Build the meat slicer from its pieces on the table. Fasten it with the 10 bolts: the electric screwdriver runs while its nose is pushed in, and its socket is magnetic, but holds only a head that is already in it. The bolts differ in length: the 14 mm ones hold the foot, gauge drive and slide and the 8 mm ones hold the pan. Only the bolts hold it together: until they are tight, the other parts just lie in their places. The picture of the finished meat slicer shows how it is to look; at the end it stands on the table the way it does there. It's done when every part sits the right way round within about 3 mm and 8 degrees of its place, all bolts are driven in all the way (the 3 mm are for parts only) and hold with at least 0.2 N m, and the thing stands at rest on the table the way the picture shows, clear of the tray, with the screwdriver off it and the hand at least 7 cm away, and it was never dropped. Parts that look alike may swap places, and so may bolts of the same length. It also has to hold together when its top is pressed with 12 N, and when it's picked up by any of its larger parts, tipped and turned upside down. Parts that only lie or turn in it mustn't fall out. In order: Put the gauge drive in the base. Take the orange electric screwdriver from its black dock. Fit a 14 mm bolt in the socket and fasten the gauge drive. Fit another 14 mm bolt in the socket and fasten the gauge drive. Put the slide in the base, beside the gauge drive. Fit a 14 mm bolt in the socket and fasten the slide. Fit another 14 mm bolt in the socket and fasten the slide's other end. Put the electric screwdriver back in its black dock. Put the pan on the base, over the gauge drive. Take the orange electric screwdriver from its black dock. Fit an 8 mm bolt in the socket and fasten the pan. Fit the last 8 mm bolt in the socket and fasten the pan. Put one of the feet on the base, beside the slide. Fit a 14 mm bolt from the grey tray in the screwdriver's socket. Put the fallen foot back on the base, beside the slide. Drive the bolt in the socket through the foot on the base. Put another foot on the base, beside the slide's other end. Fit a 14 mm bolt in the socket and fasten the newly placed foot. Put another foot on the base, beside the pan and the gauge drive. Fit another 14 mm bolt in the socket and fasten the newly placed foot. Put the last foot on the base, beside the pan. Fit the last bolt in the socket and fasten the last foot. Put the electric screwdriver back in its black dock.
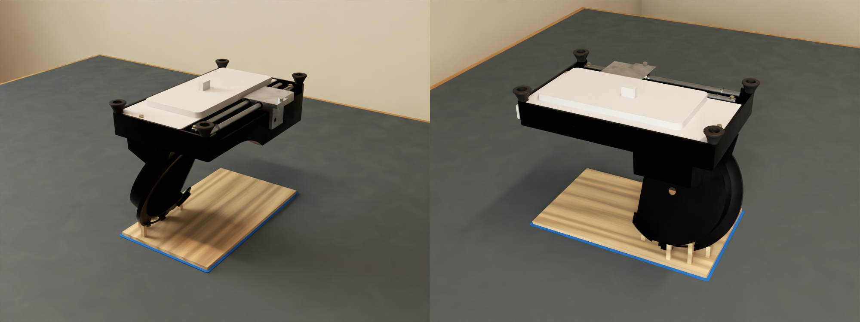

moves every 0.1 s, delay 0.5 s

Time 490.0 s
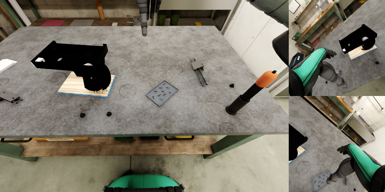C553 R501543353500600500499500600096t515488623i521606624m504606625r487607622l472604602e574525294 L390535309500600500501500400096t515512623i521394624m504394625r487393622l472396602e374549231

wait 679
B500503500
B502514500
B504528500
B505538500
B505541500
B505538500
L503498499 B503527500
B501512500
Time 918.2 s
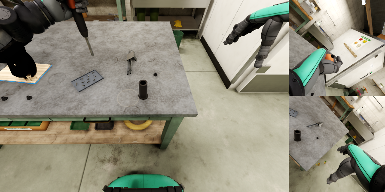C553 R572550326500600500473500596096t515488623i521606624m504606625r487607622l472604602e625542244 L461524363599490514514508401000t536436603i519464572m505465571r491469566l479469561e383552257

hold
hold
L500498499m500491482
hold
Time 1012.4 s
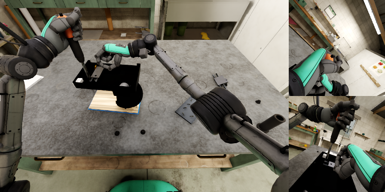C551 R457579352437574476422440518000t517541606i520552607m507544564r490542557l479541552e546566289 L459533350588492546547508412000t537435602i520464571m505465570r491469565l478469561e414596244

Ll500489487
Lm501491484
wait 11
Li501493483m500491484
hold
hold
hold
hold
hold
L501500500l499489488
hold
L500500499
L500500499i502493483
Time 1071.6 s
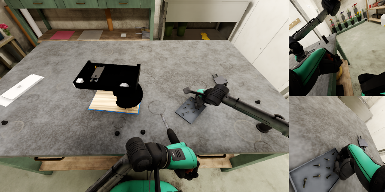C551 R570633342499600497529503596000t517537606i519556608m506544574r490540566l479539559e614568252 L536618264531594486406527477000t537434601i520464571m506465570r491469565l478469561e433605222

Ri499502500
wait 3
R500501500i499502501
R500502500 Ll499490488
hold
hold
Li501492484
Rt500504501i500496501 Lt497494496
R500502500
Rt500504500i500495500
Rt500500499i500499500 Lm500490484
Rt501502498i501497498m500500499r500500498l500500499 Lt497494497
Rt501503498m500500497r500500497l501500497
hold
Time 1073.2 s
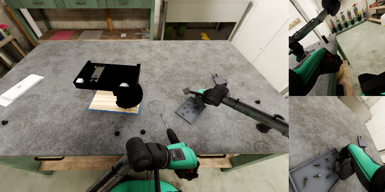C551 R570633342499600497529503596000t517538606i519556608m506544574r490540566l479539559e613568252 L536618264531594486406527477000t537435602i520464571m506465570r491469565l478469560e433605222

R499502499m500500497r500500497l501501497
Rm500500497r500500497
Rm500500497l500500498
Rm500500497r500500497l500500498 Li502492484
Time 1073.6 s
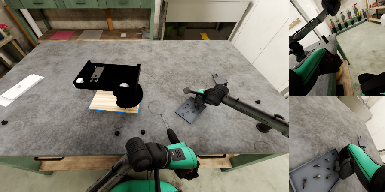C551 R570633342499600497529503596000t518540606i519553607m506544573r490540565l478539559e613568252 L536618264531594486406527477000t536435602i519464571m505465570r491469565l478469560e433605222

R499503499m500500497
Rm500500497r499501498
Rm500501498l500501499
hold
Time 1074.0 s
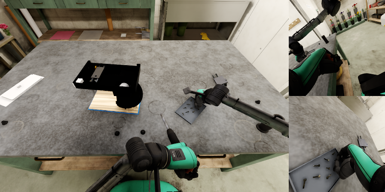C551 R570633342499600497529503596000t518540606i519553607m506544570r491540562l479540555e613568252 L536618264531594486406527477000t536435602i519464571m505465570r491469565l478469560e433605222

Rr500501499l500501499
Rt500503499
Rr500501499e487528486
Rr500501499
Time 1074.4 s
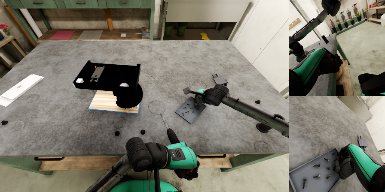C551 R570633342499600497529503596000t518540606i519553607m506544565r490540559l479540553e613568252 L536618264531594486406527477000t536435602i520464571m505465570r491469565l478469560e433605222

R501503498499500500500
hold
Ll500489488
hold
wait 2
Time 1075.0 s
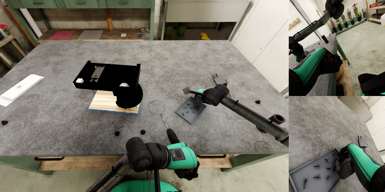C551 R570633342499600497529503596000t518541606i519553607m506545565r490542558l478541552e610575249 L536618264531594486406527477000t536435602i520464571m505465570r491469565l478469560e433605222

hold
R501502498
R501500497498500500500
R496497498498504500500i500496498
R489494500499510500500
R477493503500520500500
R465495505500531500500 Ll499490488
R455497507500539500500
